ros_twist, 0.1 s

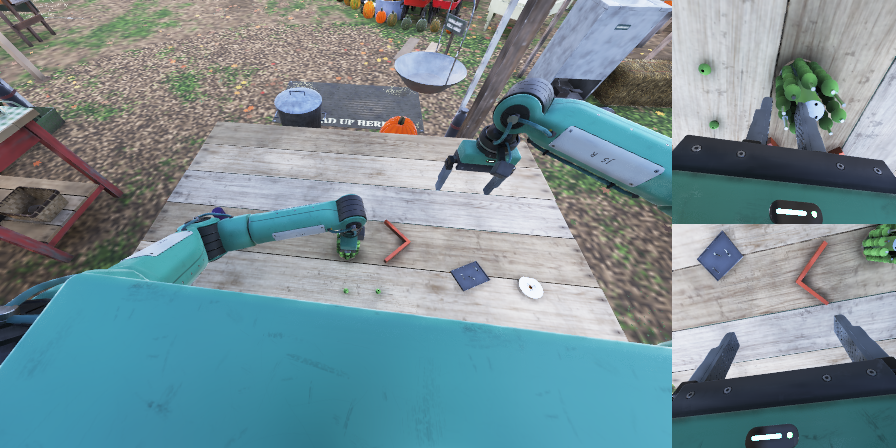R 539 -267 358, 0 1 -100, 0 100 1, 110. L 461 9 116, 5 0 -100, 100 5 5, 27. Base. Camera 124 7 790, 52 7 -85, 12 -99 0

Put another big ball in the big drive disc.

right_twist: {linear: {x: -0.030, y: 0.012, z: -0.032}, angular: {x: 0.03, y: 0.01, z: -0.11}}
right_gripper: {position: 0.110}
left_twist: {linear: {x: -0.011, y: -0.002, z: 0.032}, angular: {x: 0.00, y: 0.00, z: 0.00}}
left_gripper: {position: 0.027}
cmd_vel: {linear: {x: 0.000, y: 0.000}, angular: {z: 0.00}}
